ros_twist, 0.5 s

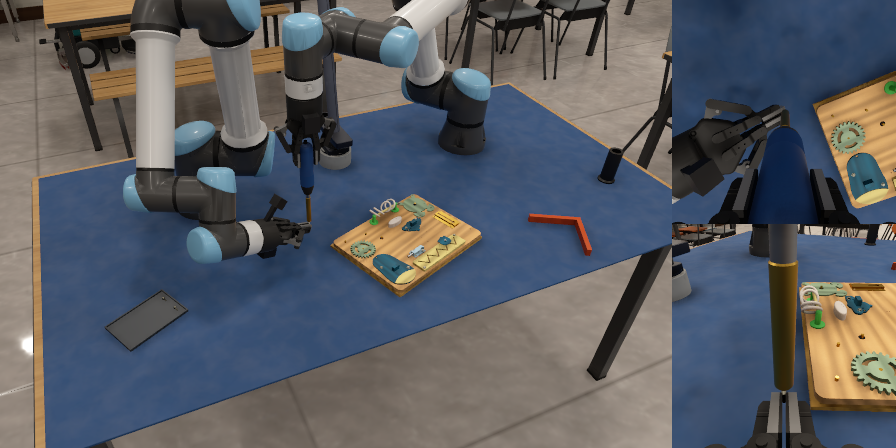R 362 -242 82, -33 88 -36, 94 35 0, 2. L 354 -222 277, 0 0 -100, 6 100 0, 32. Camera 1337 -579 925, -71 31 -63, 40 92 1

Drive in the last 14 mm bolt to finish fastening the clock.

right_twist: {linear: {x: 0.000, y: 0.000, z: 0.000}, angular: {x: 0.00, y: 0.00, z: 0.00}}
right_gripper: {position: 0.001}
left_twist: {linear: {x: 0.007, y: 0.003, z: 0.001}, angular: {x: 0.00, y: 0.00, z: 0.78}}
left_gripper: {position: 0.000}
